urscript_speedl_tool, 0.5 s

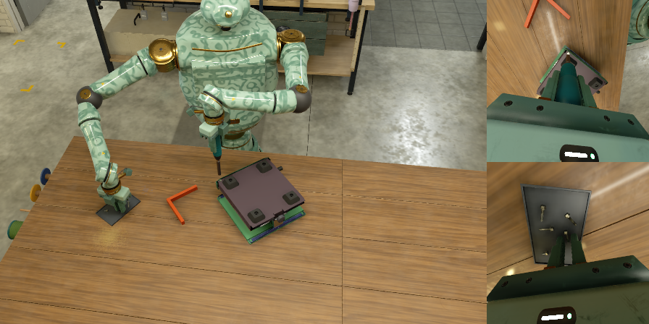R -513 1367 1040, 0 100 0, 94 0 -35, 13. L -124 1097 1100, 0 100 -1, 57 1 82, 31. Base. Camera 1385, -2 73 68, 100 3 0

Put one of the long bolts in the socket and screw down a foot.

speedl(in_tool([0.000, 0.000, 0.006, 0.00, 0.00, 0.00]), a=5) # right
rq_move(238) # right
speedl(in_tool([0.000, 0.000, 0.000, 0.00, 0.00, 0.00]), a=5) # left
rq_move(205) # left
set_base([0.000, 0.000, 0.000])
